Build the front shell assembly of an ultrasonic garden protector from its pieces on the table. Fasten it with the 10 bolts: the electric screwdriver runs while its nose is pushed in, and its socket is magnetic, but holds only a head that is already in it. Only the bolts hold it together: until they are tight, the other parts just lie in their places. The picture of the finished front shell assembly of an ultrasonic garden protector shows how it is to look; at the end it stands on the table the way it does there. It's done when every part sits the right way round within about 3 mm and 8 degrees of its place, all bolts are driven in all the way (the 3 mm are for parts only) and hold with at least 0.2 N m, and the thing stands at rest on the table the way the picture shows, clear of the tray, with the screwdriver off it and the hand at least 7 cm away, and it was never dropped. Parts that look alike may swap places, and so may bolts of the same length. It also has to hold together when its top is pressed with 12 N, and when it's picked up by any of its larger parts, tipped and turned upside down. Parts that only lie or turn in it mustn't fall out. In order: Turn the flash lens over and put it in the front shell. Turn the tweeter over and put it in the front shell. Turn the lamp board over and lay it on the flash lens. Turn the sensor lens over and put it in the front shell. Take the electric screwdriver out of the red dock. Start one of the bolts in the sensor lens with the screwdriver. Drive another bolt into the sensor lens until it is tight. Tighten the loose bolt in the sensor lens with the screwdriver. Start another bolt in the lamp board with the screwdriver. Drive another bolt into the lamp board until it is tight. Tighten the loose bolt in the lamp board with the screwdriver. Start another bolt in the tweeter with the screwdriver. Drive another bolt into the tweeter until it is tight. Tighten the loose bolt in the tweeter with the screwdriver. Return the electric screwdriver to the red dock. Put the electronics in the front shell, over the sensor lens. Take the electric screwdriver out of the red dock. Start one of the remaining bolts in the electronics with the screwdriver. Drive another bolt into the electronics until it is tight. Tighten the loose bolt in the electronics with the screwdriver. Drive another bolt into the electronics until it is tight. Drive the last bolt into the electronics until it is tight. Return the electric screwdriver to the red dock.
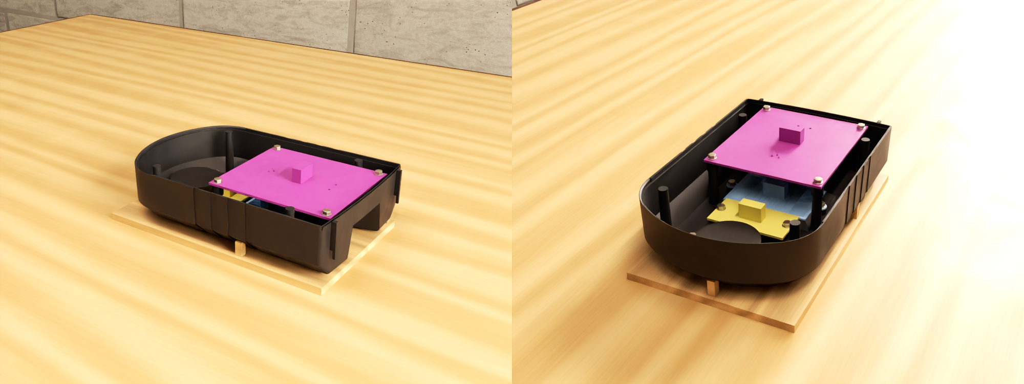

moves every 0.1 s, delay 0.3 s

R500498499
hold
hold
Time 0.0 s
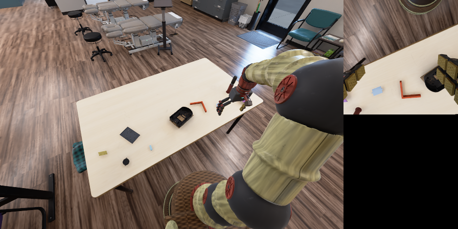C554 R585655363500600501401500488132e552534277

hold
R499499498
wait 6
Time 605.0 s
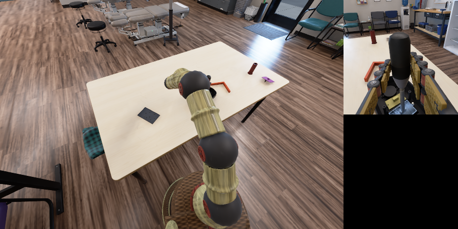C554 R562653428596520522522500402036e517577331

hold
hold
hold
hold
hold
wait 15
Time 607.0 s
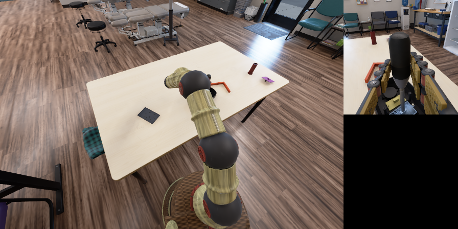C554 R562652428596520522522500402036e517576331

hold
hold
hold
hold
hold
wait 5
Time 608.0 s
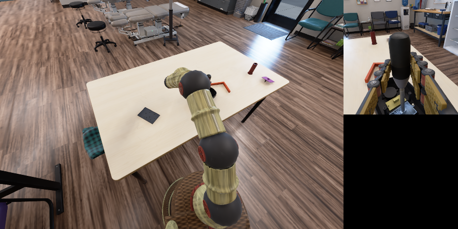C554 R562652428596520522522500402036e517576331

hold
hold
hold
hold
hold
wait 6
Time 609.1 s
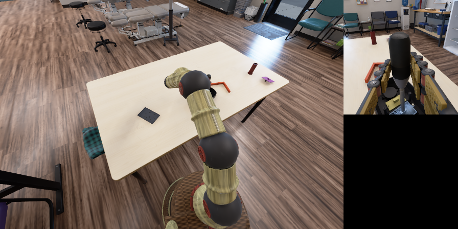C554 R562652428596520522522500402036e517576331

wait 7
R499498500
R497498503
R493498507
R491498511
R491499511
R492500510
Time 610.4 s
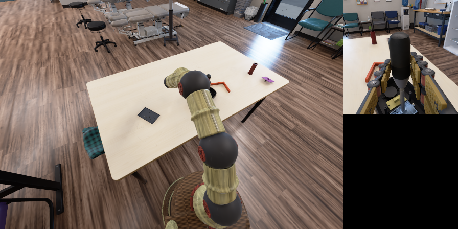C554 R561652429596520522522500402036e517577332

R495503506
R498504503
R501506499
R501504499
hold
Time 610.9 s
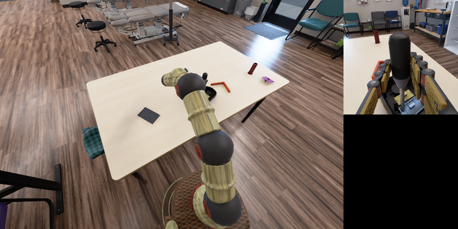C554 R556653434596520521522500402036e515581335

hold
hold
hold
hold
hold
hold
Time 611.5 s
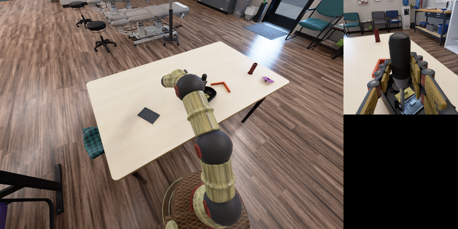C554 R556655435596520522522500402036e514583335

hold
hold
hold
hold
hold
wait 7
